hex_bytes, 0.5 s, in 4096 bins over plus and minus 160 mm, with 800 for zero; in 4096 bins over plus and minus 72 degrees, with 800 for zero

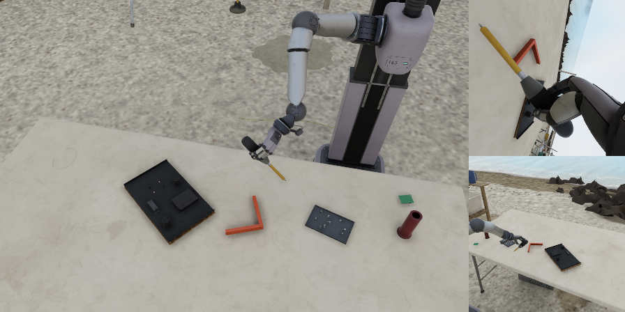R 66 971 855, -68 71 17, -22 2 -98, 25, tips 13 20 104, 15 58 105, 3 57 105, -11 58 102. Base. Camera 1125, -1 76 65, 100 1 0

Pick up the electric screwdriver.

73E8037485FE4C26F7E097F07FF8018008008008008008007F480D809800800800
